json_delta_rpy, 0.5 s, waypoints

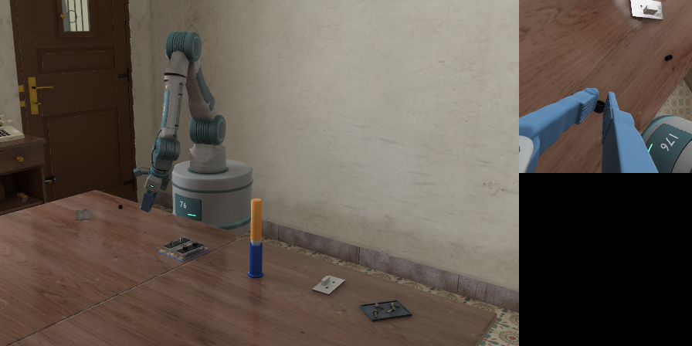R 408 33 840, 4 -41 -91, -87 -47 17, 13. Base. Camera 1737 1486 1505, -78 -56 -27, -59 81 1

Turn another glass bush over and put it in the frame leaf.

{"arm": {"position": {"x": 28.5, "y": 104.5, "z": 18.7}, "rotation": {"roll": -20.8, "pitch": -13.9, "yaw": 24.6}, "grip": 0.07}, "base": {"forward": 0.0, "left": 0.1, "turn_left": 0.0}}
